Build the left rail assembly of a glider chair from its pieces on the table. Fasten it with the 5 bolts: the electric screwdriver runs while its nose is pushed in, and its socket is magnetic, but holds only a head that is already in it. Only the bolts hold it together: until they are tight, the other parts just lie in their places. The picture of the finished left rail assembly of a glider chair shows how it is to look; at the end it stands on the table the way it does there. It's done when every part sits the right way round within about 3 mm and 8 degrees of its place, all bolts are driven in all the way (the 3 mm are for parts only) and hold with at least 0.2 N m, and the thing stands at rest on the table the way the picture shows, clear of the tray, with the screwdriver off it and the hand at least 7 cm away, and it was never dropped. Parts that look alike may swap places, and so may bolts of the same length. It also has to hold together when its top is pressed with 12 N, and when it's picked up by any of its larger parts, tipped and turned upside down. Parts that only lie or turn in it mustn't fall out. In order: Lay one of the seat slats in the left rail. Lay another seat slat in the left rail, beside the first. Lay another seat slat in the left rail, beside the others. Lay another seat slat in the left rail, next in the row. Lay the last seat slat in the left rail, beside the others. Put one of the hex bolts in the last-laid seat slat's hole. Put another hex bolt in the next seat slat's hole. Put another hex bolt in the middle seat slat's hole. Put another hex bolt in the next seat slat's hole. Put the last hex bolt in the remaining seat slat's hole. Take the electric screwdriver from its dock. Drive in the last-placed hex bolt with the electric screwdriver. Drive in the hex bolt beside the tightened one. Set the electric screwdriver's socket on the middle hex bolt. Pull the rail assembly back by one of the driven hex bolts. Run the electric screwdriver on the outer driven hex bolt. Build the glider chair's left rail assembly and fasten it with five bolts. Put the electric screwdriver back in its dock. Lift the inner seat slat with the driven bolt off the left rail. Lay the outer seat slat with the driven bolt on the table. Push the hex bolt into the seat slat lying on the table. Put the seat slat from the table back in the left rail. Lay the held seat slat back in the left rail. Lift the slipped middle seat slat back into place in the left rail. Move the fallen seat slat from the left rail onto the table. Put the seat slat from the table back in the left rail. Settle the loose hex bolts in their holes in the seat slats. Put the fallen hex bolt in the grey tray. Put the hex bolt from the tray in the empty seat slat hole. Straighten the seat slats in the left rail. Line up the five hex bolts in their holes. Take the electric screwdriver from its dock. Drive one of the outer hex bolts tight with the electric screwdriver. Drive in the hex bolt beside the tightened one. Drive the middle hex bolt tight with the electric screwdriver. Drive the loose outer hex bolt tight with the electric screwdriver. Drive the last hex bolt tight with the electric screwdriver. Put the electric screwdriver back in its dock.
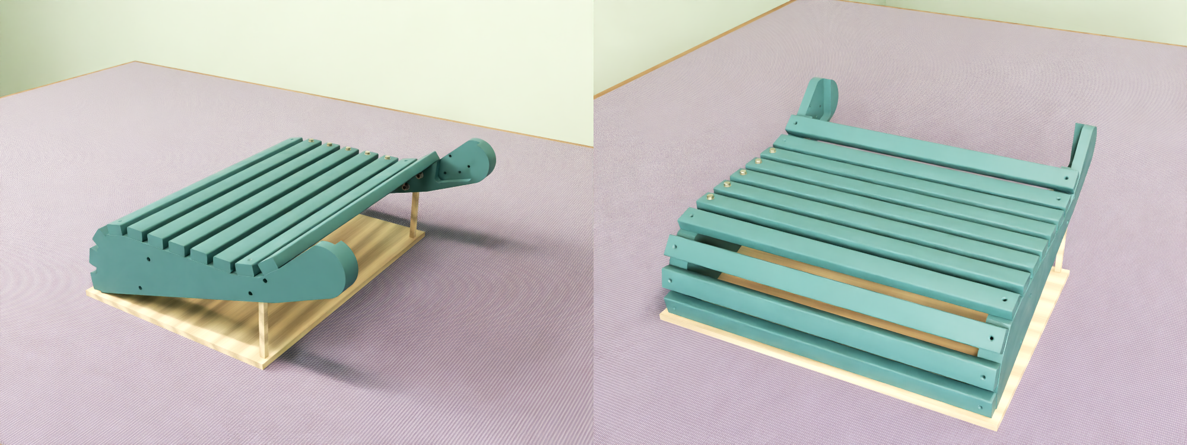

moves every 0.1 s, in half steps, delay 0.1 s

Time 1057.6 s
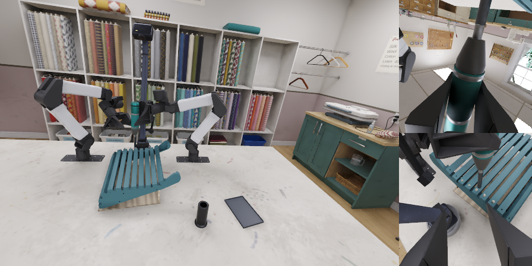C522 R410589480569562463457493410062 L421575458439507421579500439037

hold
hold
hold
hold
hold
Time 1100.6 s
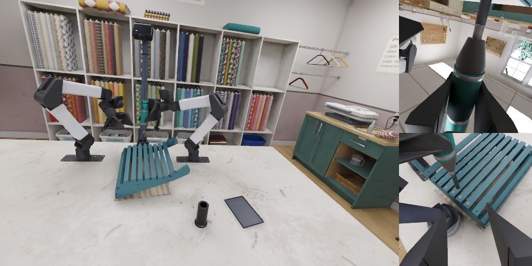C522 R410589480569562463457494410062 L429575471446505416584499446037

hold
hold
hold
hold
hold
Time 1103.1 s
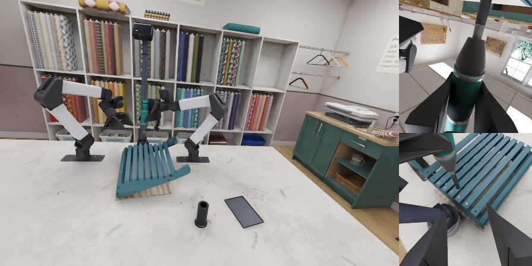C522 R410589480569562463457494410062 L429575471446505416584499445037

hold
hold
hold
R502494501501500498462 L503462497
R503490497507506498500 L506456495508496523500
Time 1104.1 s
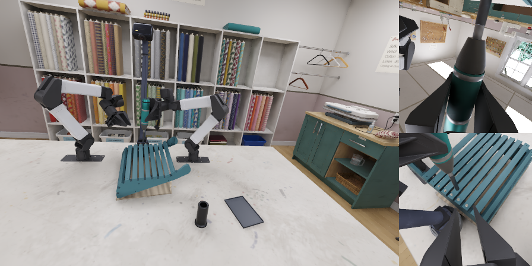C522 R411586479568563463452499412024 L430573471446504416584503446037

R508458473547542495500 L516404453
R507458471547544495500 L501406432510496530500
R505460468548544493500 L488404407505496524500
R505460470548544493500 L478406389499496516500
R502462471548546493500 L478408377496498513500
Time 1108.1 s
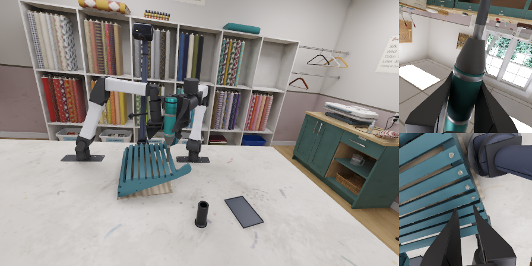C522 R439603479512599501494500600024 L473551390463506407593495463037

hold
hold
R503518505
hold
hold
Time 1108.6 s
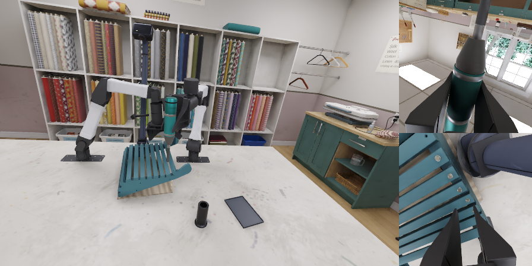C522 R440605481511599504501496600024 L473551390463506407593495463037

hold
hold
hold
hold
hold
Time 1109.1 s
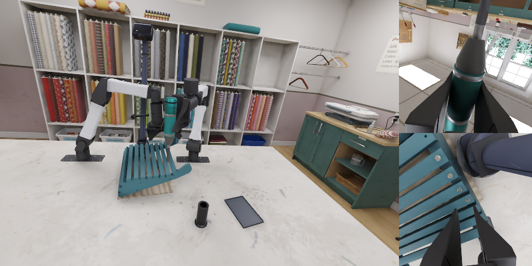C522 R440605481511599504502496600024 L473551390463506407593495463037

hold
hold
hold
hold
hold
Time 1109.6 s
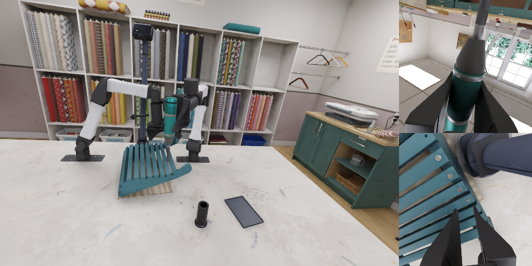C522 R440605481511599504502496600024 L473551390463506407593495463037

hold
hold
hold
hold
hold
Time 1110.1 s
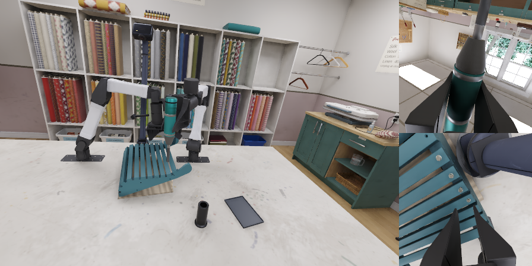C522 R440605481511599504502496600024 L473551390463506407593495463037

hold
hold
hold
hold
hold
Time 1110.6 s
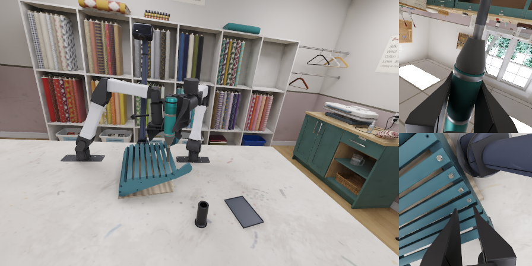C522 R440605481511599504502496600024 L473551390463506407593495463037

hold
hold
hold
hold
hold
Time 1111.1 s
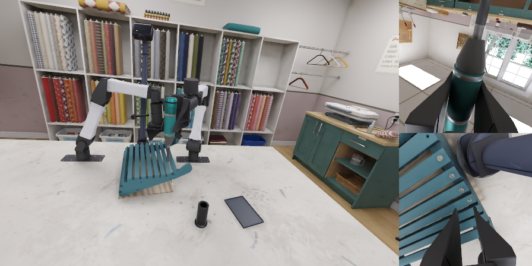C522 R440605481511599504502496600024 L473551390463506407593495463037

hold
hold
hold
hold
hold
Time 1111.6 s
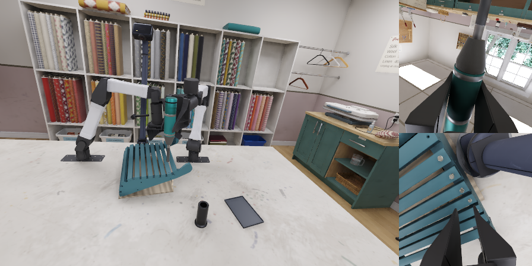C522 R440605481511599504502496600024 L473551390463506407593495463037

hold
hold
hold
hold
hold
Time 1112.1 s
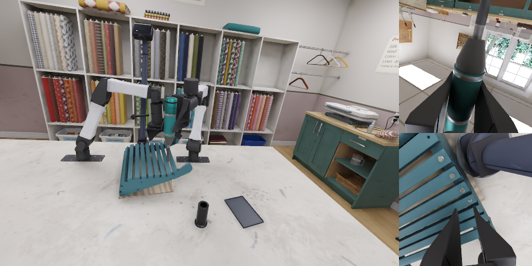C522 R440605481511599504502496600024 L473551390463506407593495463037

hold
hold
hold
hold
hold
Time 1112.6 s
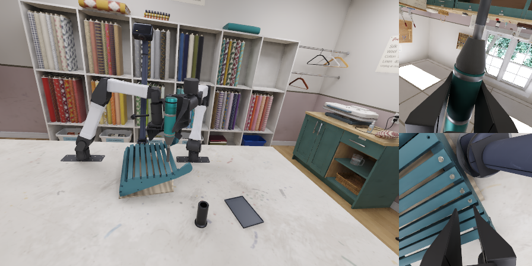C522 R440605481511599504502496600024 L473551390463506407593495463037

hold
hold
hold
hold
hold
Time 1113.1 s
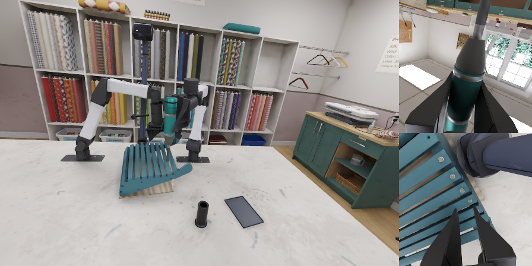C522 R440605481511599504502496600024 L473551390463506407593495463037

hold
hold
hold
hold
hold
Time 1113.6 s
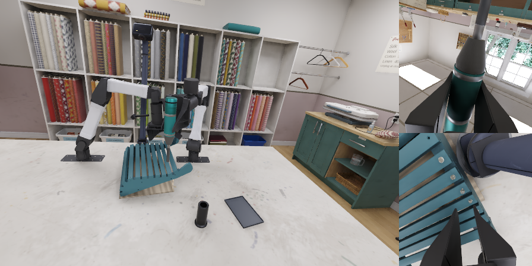C522 R440605481511599504502496600024 L473551390463506407593495463037

hold
hold
hold
hold
hold
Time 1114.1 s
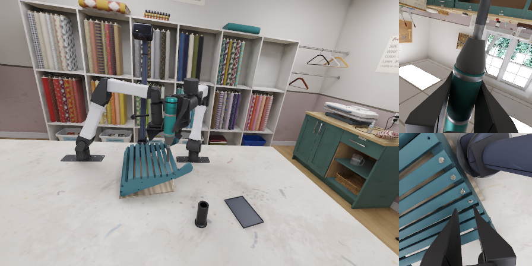C522 R440605481511599504502496600024 L473551390463506407593495463037

hold
hold
hold
hold
hold
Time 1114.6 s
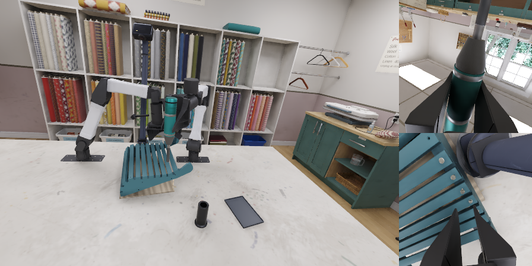C522 R440605481511599504502496600024 L473551390463506407593495463037

hold
hold
hold
hold
hold
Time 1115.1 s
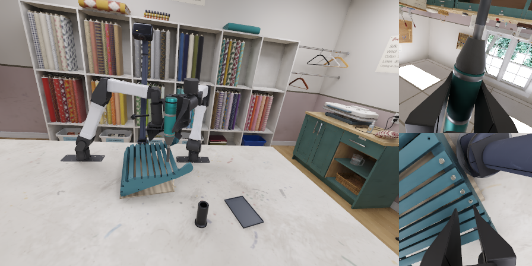C522 R440605481511599504502496600024 L473551390463506407593495463037

hold
hold
hold
hold
hold
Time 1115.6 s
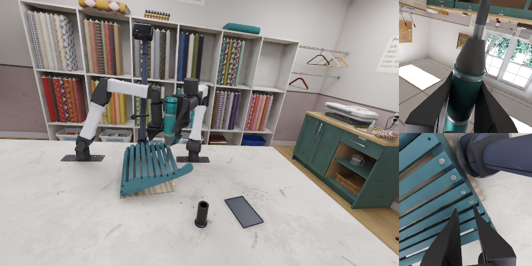C522 R440605481511599504502496600024 L473551390463506407593495463037

hold
hold
hold
hold
hold
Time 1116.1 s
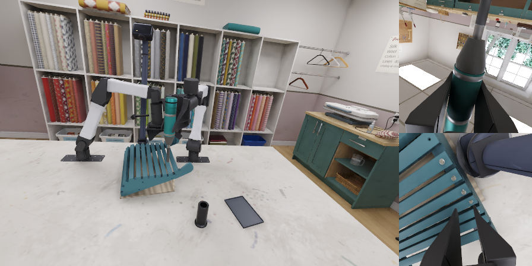C522 R440605481511599504502496600024 L473551390463506407593495463037

hold
hold
hold
hold
hold
